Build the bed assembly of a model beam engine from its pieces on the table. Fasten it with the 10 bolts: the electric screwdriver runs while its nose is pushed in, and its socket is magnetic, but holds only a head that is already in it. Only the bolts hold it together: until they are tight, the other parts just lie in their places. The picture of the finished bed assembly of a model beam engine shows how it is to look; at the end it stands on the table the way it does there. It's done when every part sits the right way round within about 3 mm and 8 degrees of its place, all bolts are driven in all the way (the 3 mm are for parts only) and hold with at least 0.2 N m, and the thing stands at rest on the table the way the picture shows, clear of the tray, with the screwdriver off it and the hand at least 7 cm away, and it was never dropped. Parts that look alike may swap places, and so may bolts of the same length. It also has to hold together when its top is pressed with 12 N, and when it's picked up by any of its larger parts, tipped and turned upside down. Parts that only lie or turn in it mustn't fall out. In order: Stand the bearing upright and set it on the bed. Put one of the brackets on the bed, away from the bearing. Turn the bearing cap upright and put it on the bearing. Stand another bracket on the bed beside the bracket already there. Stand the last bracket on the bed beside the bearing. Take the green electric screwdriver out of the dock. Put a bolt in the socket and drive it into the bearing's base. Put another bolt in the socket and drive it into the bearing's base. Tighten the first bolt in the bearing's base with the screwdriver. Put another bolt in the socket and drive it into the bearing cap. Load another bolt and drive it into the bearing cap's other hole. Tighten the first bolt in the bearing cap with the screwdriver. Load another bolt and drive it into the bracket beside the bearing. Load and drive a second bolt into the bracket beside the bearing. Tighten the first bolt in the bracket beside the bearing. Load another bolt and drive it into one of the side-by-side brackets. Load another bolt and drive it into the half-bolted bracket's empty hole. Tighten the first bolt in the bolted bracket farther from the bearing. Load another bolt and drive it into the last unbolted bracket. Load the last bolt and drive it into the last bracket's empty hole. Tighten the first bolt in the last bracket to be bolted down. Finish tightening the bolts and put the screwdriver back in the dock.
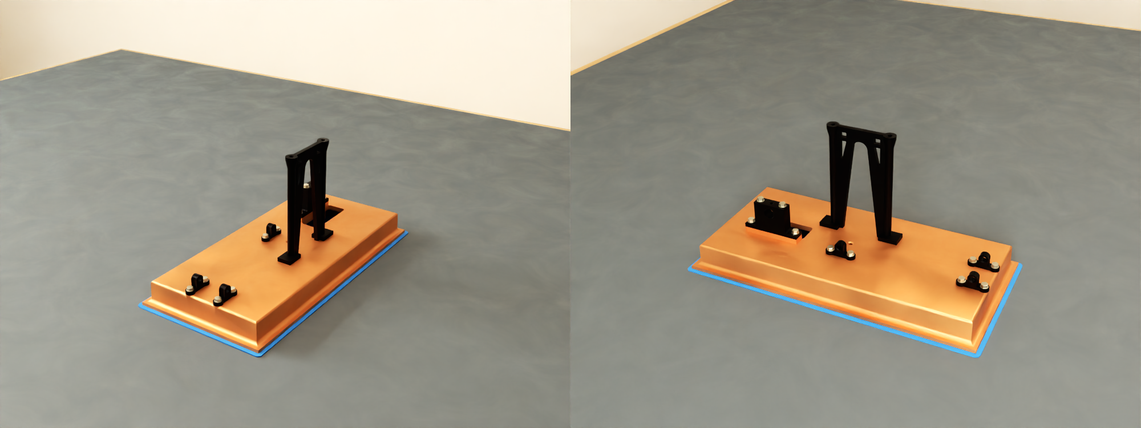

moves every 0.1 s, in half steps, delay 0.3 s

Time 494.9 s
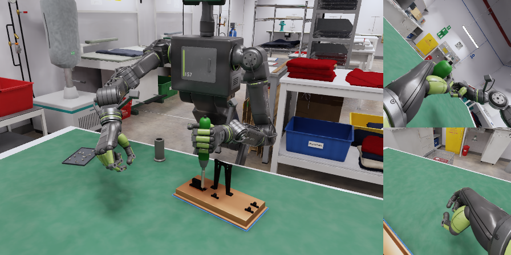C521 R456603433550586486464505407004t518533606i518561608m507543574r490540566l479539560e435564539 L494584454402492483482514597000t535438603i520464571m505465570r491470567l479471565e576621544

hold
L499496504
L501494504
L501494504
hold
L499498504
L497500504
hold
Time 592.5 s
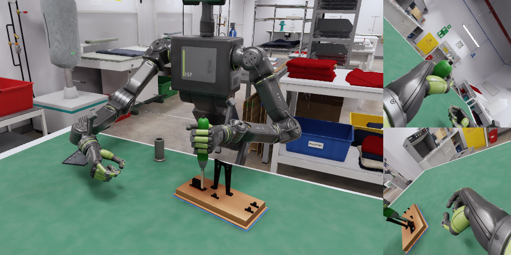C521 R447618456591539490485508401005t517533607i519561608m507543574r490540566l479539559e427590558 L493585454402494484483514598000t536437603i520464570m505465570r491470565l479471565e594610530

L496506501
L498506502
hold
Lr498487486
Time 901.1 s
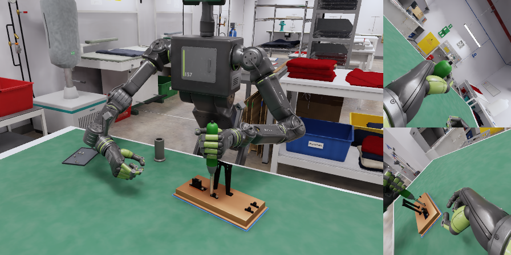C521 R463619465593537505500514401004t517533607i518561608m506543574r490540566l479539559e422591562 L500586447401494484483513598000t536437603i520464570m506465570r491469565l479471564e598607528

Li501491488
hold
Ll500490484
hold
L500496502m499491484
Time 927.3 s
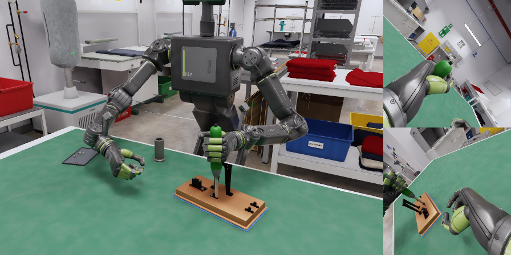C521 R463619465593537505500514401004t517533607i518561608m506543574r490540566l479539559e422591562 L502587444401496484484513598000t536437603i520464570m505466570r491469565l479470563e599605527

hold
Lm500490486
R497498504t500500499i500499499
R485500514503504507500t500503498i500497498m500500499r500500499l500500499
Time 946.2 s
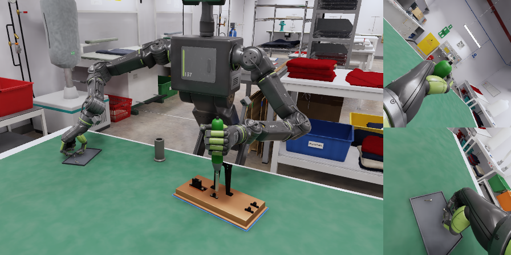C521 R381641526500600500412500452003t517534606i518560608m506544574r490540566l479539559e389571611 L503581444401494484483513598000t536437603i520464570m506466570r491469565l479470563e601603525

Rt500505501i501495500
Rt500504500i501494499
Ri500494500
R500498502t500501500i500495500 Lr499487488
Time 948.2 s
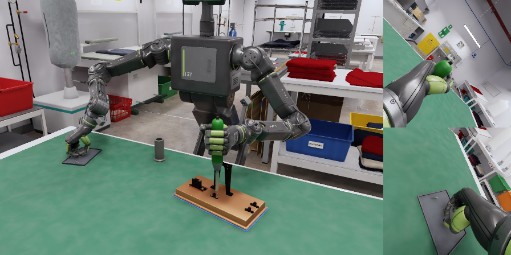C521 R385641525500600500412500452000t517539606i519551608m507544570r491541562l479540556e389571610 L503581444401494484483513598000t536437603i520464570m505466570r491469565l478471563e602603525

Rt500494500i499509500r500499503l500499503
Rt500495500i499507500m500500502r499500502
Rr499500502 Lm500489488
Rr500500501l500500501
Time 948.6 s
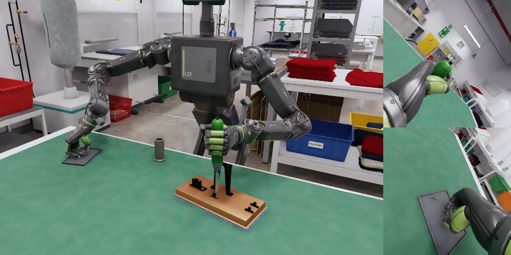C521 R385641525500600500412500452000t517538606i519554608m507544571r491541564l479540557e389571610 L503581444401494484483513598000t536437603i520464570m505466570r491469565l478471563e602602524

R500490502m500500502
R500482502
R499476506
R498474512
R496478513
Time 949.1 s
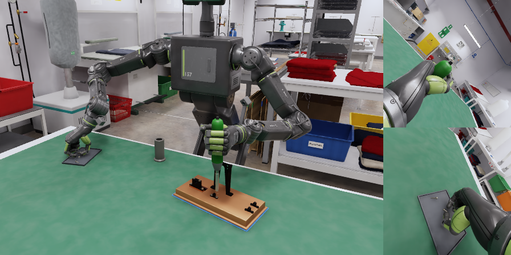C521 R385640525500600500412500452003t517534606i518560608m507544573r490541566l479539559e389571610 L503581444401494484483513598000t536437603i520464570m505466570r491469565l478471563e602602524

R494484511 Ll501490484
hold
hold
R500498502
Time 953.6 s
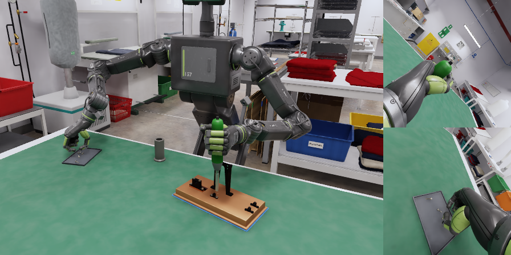C521 R384637527500600500412500453003t517534606i518560608m507544575r490541566l479539559e389570611 L503581444401494484483513598000t536437603i520464570m506466570r491469565l478471563e602602524

R502506500
hold
hold
hold
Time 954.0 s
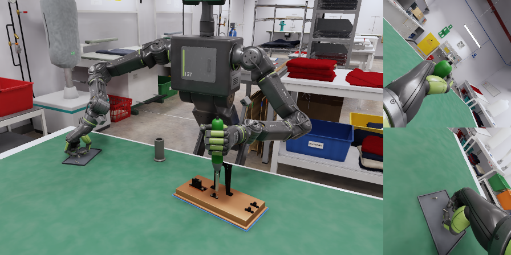C521 R385641525500600500412500453003t517534606i518560608m507544575r490541566l479539559e389572610 L503581444401494484483513598000t536437603i520464570m506466570r491469565l478471563e602602524

hold
R502500502
R502502502
R502502500
R500502500
R500502502t500505500i500495500
Li502492485
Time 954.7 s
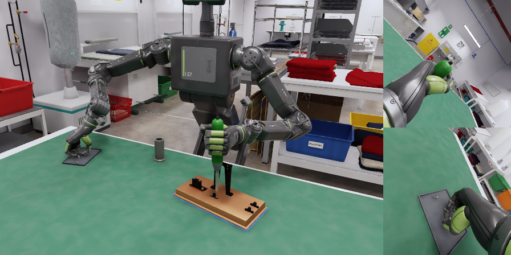C521 R386641525500600499412500453003t517534606i518560608m507544575r490541566l479539559e389572610 L503581444401494484483513598000t536437603i520464570m506466570r491469565l478471563e602602524

hold
Ri500495500
hold
Rt500497500i500499500 Lr498488488l501490484
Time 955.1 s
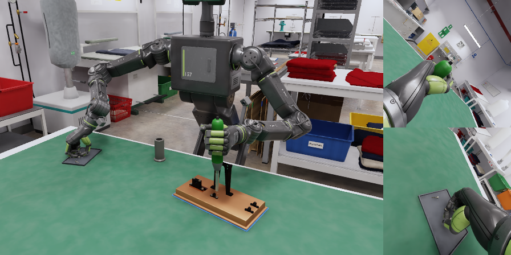C521 R385642525500600499412500453000t517538606i519556608m507544575r490541566l479539559e390572610 L503581444401494484483513598000t536437603i520464570m506466570r491469565l478471563e602602524

R502500502t501501499i501497499m499500498r500500499l500500499
R502502502t501502498m500500497r500500497l500500497 Li501492486
Rm500500497
R502502500m500500497r500500497 Ll500490484
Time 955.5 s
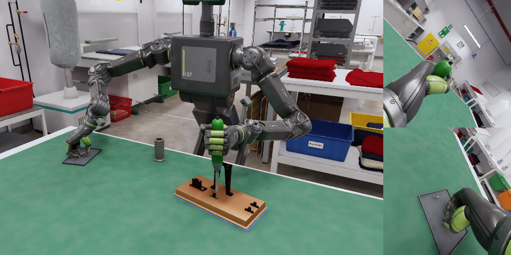C521 R385642525500600499412500453000t517537606i519553608m507544575r490541566l479539559e390572610 L503581444401494484483513598000t536437603i520464570m506466570r491469565l479470563e602602524

Rm500500497r500500497l501501498
Rm500500497l501501498 Lr499488488
R502504502m500500497r500501497
Rm500500497l500501498
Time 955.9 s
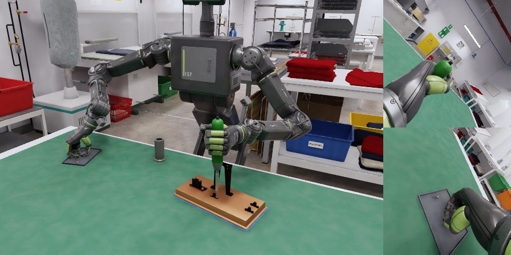C521 R385642525500600499412500453000t518538606i520552607m506544571r490540563l479539557e390572610 L503581444401494484483513598000t536437603i520464570m506466570r491469565l479470563e602602524

hold
Rr499501499
hold
hold
hold
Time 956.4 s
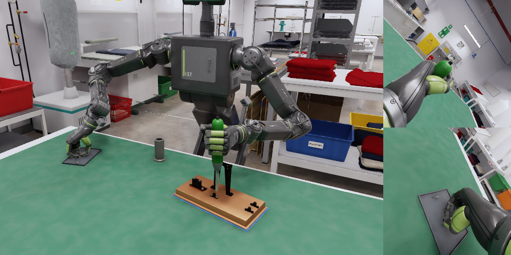C521 R385642525500600499412499453000t518538606i520552607m506544566r490542559l479541553e390572610 L503581444401494484483513598000t536437603i520464570m506466570r491469565l479470563e602602524

Re533572520
hold
Ri500498499
L500496502
hold
Li501492485
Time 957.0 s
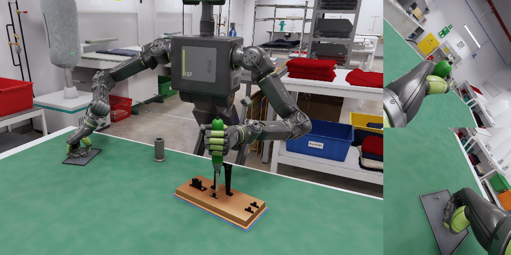C521 R386642525500600499412500453000t518538605i520552607m506544566r490542559l479541553e394581613 L503581444401494484483513598000t536437603i520464570m506466570r491469565l479470563e602602524

R499502504 Lm499489488
hold
hold
hold
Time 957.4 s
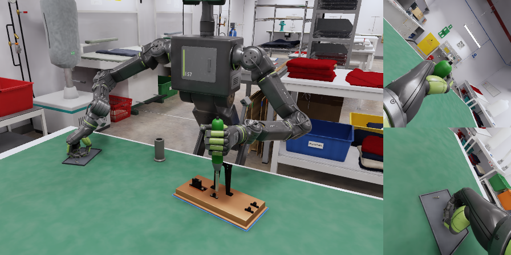C521 R386642525500600499412500453000t518538605i520551606m506544566r490542559l479541553e394581613 L503581444401494484483513598000t536437603i520464570m506466570r491469565l479470563e602602524

hold
Lr499488487
Lm500489488l499491485
hold
hold
Ll500490485
hold
Lr499487488
hold
hold
Li500492486l501490484
hold
hold
Li501492486m500489488
hold
Rt499503500 Lr498488488
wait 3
Rt500502499
hold
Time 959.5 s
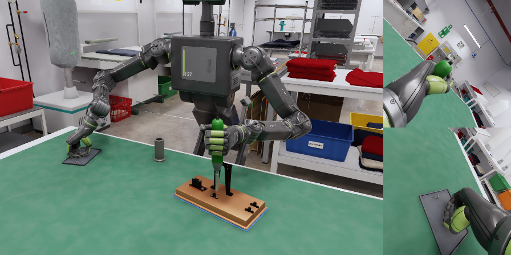C521 R386642525500600499412500453000t518538606i520552607m506544566r490542559l479541553e394581613 L503581444401494484483513598000t535437603i520464570m505466570r491469565l479470563e602602524

Lr499487488
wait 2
R499500504 L499496504
R502486502500500498500i500499500 L487488514
R508466501499498496500t500501500m500500501r500500501l500499501 L473476528500502498500
R525454498492490486500m500500502r500499502l500499502 L455460545l500490485
R542456493488484477500m500500503r500499503 L445448555500504498500
R547460490485484473500m500500503l501500502 L441446558i502492486e482488464
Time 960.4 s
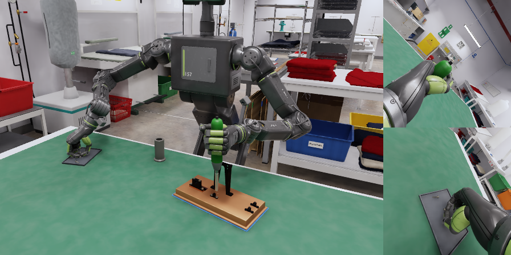C521 R386641525501600499412500453000t518538606i519552607m506544566r490542559l479541553e393581613 L502581445401494484483513598000t535437603i520464570m505466570r491469565l479470563e601602524

R549464489485484471500r500500502l501500502 L441448556498504500500
R549466489485482471500m500500502 L441450558498506500500
R547468488483482470500 L438452560500506498500
R549468489483482470500 L436450561500504498500i501492486e442498463
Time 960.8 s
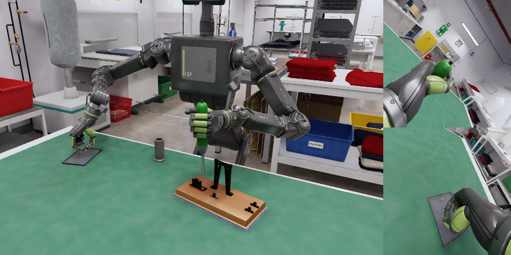C521 R394632523516598492417509444000t518538606i519552607m507544569r490541562l478540556e392577617 L490571456401494486485512598000t535437603i520464570m505466570r491469565l479470563e598601519

R549470489485484471500 L436448563500504498500
R547472486485484471500 L438446560500504498500l500491484
R548474484485484469500 L439448558500504498500e418498471
R548476484485484469500 L441450558498504500500
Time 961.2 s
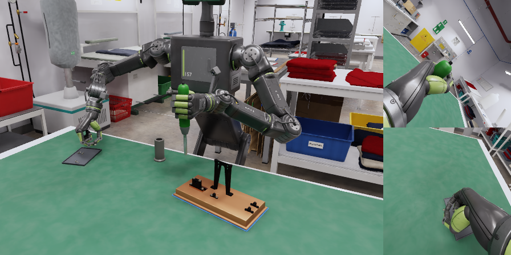C521 R406625520539591484429518432000t518538606i519552607m507544571r490541563l479540557e391574621 L477561469401494490489512599000t536437603i520464570m505466570r491469565l479470563e587602513

R550478485485484471500 L443450559500506500500m500489488e410492480
R550480485485484471500 L445452555r498487488
R550482483485486471500 L450456550500504498500e417482487
R550484483485486469500 L462466540
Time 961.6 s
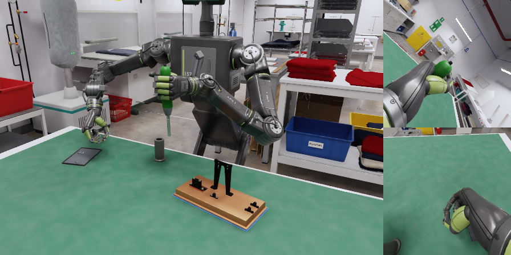C521 R418619516563575480445525421000t518538606i519552607m507544571r490541563l479540557e391574621 L461549484400494493492513599000t536437603i520464570m505466570r491469565l478471563e563603507

R550486481485486469500 L475476528498502498500
R550486481485486469500 L489486514
R552486481485486471500 Li501492486
R553488479485486471500 L504496501
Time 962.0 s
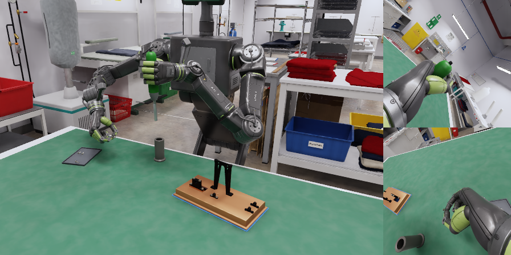C521 R429615512580557481460527412000t518538606i519552607m507544571r490541563l479540557e393580618 L450541494400494495495512599000t536437603i520464570m506466570r491469565l478471563e548600506

R551490479485486469500
R549492478485488469500
R551494479485488469500
R553494479483488469500
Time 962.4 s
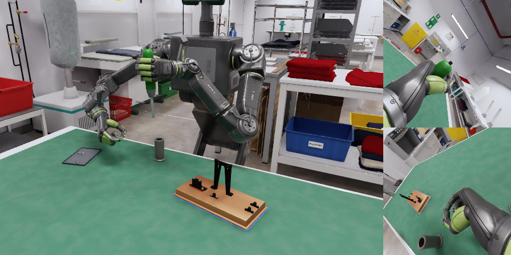C521 R441611507593535485476523406000t518538606i519552607m507544571r490541563l479540557e399591613 L449540495400494496495513599000t536437603i520464570m506466570r491469565l478471563e547600506

R555494478483488469500e550548460
R555494476485488471500
R555494476485488471500
R551494477485490471500
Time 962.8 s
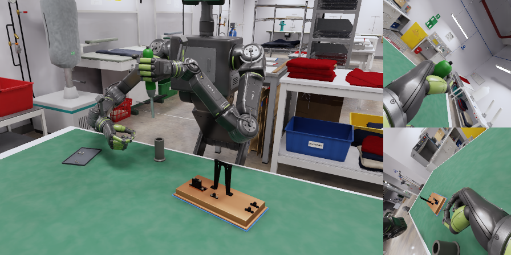C521 R452609502599509491490516402000t518538606i519552607m507544571r490541563l479540557e410602605 L449540495400494496495513599000t536437603i520464570m506466570r491469565l478471563e547600506

R545496478487490473500
R535496484489492480500
R528496489492494486500
Ll500490484
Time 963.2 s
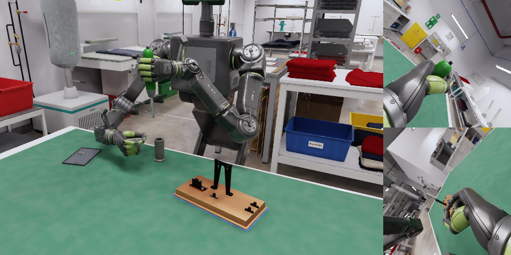C521 R463608497599487500501505400000t518538606i519552607m507544571r490541563l479540557e422610594 L449540495400494496495513599000t536437603i520464570m506466570r491469565l478471563e547600506

R506498499498500498500
R502498502500500500500
R502498502
hold
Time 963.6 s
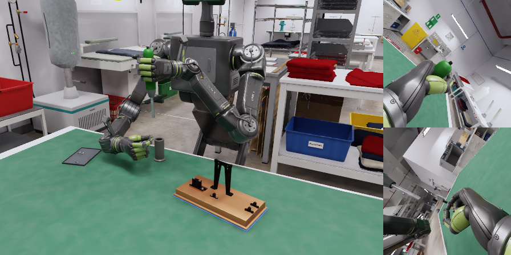C521 R467607494597478505505500400000t518538606i519552607m507544571r490541563l479540557e427612591 L449540495400494496495513599000t536437603i520464570m506466570r491469565l478471563e547600506

Lr499487488
hold
hold
hold
hold
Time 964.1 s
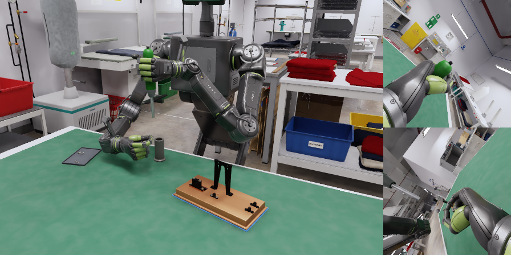C521 R467607494597478505505500400000t518538606i519552607m507544571r490541563l479540557e427612591 L449540495400494496495513599000t535437603i519464570m506466570r491469566l479470563e547600506

hold
Ll501490484
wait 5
Li500492486l500490484
Lr498487489
hold
Li501492486
hold
hold
hold
hold
Lr499487488
hold
hold
Ll500491484
hold
hold
L502498502
R502498500499494496500 L500510502500504500500
R502498500497490493500 L498526502500508500500
R502498500495488493500 L499542504500510498500e536512505
R502500500495490493500 L499548506500512498500r498488488
R502498500497494495500 L499542504500508498500
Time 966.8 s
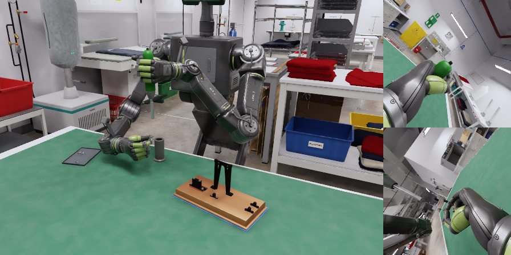C521 R467607494597476508508499400000t518538606i519552607m507544571r490541563l479540557e427612590 L449542495400494498497513599000t535437603i520464570m506466570r491469565l478470563e548601507

L499530504500504498500
R502498502 L499520504
L500512502
L500504500
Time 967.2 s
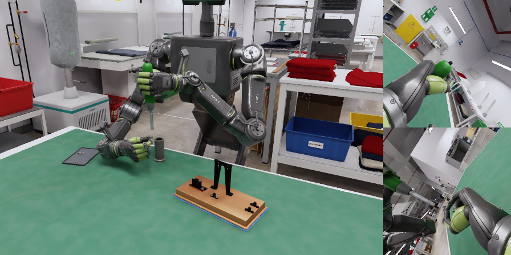C521 R467607494595472514514496401000t518538606i519552607m507544571r490541563l479540557e429611585 L448552496400494504504512599000t535437603i520464570m506466570r491469565l478471563e555604509

hold
Li502492486
Lr499487488
hold
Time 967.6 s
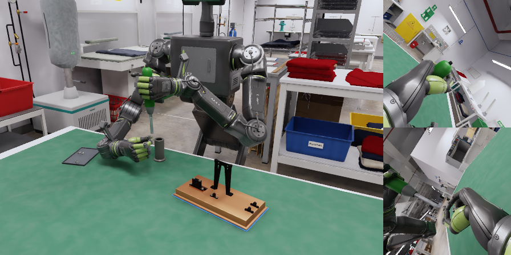C521 R467607494595472514514496401000t518538606i519552607m507544571r490541563l479540557e429611585 L448555496400494505504512599000t536437603i520464570m506466570r491469565l478471563e557606511

Rt500503498i500497498m500500499r500500499l500500499 Li501492486
Rt501504498i501496498m500500497r500500497l500500498
hold
Rm500500497r500500497l501501498
Rm500500497r500501497l501501498 Ll500490484
Rm500500497l500501498
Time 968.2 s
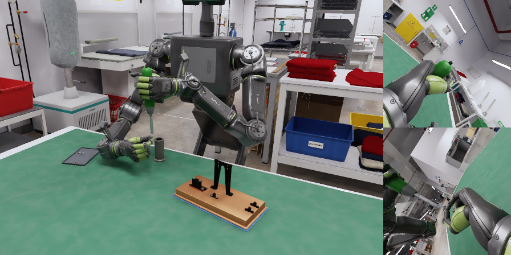C521 R467607494595472514514496401000t518538606i520551607m507544568r490541561l478540555e429611585 L448554496400494505504512599000t536437603i520464570m506466570r491469565l478471563e557606511

Rm500500497r500501498l500500498
Rm500501498r500501498l500501498
hold
hold
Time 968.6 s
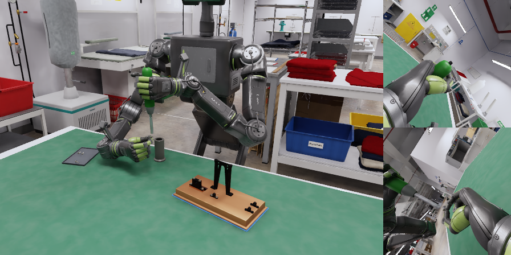C521 R467607494595472514514496401000t518538606i520551607m507544565r490542558l479541553e429611585 L448554496400494505504512599000t536437603i520464570m506466570r491469565l478471563e557606511

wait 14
Ll501490484
Lr498488487
Lm499489488
hold
R502494502501500506500 Li500492486
R500490502500500510500 Ll500490484
R500486502501500508500 Lr499487488
R500484502 Li501492486
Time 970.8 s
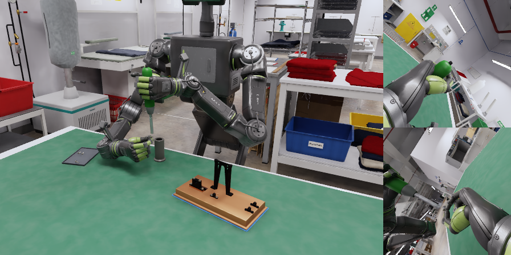C521 R467607494595474514514497401000t518538606i520551607m507545564r490543557l478542551e428611585 L448554496400494505504512599000t536437603i520464570m505466570r491470565l479470563e557606511

R502486502 Lm500489488
R502490500
R502494500
R502494502 L502498502
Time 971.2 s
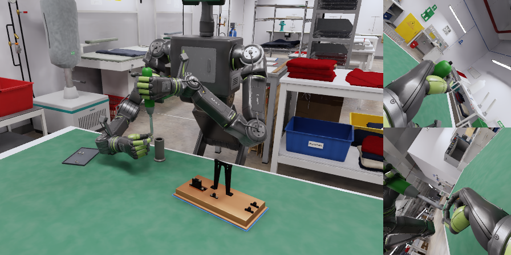C521 R467604495596477514514497401000t518538606i520551607m507545564r490543557l478542551e426610586 L448554496400494505504512599000t535437603i520464570m505466570r491469565l479470563e557606511

R502494502
hold
hold
R502500500
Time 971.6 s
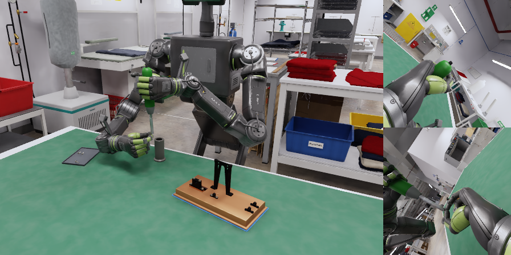C521 R467604495596477514514497401000t518538606i520551607m507545564r490543557l478542551e426610586 L448555496400494505504512599000t535437603i520464570m505466570r491469565l479470563e557606511

R502504502
R502508502
R502508502t500504499 Lm500489488
R502508502
hold
